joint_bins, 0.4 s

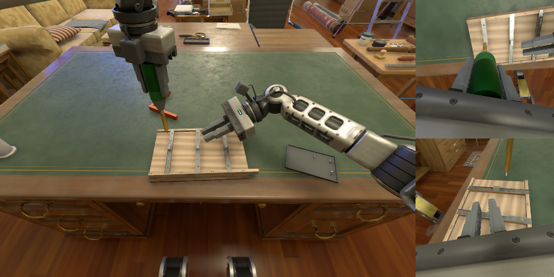R joints 52 31 -62 79 -57 68 -88, 438 2 102, -27 89 -38, 94 33 11, 14. L joints 106 31 -94 92 -76 95 42, 460 119 237, -2 0 -100, -31 -95 0, 37. Torso joints 357. Base. Head 0 50. Camera 117 0 466, 64 0 -77, 0 -100 0

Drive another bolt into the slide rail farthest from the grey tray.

146 153 121 137 106 162 108 40 115 116 123 98 117 120 109 0 128 128 128 128 128 128
